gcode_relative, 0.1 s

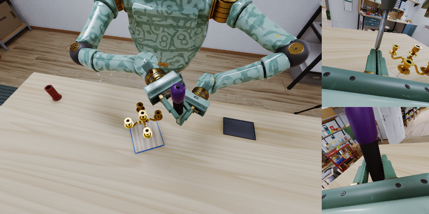R 576 137 318, 71 70 -7, 68 -71 -17, 29. L 533 142 189, 90 -42 -10, -42 -91 0, 2. Base. Camera 827 130 690, -56 -12 -82, -21 98 0

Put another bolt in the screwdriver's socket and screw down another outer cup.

T1 G91 G1 X-0.5 Y0.3 Z-0.4 A0.0 B0.0 C0.0 S1.4
T2 G91 G1 X0.0 Y0.0 Z0.0 A0.0 B0.0 C0.0 S2.8
